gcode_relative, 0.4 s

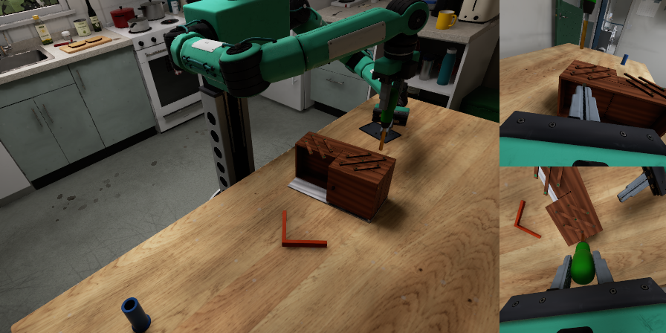R 651 -4 1137, 0 0 -100, 12 99 0, 34. L 587 136 952, 34 -93 -14, -94 -34 0, 2. Base. Camera 1002 -740 1544, -63 47 -61, 65 75 -10

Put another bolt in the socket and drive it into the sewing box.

T1 G91 G1 X-27.5 Y62.7 Z4.4 A0.0 B0.0 C8.9 S0.4
T2 G91 G1 X0.0 Y0.0 Z0.0 A0.0 B0.0 C0.0 S0.0
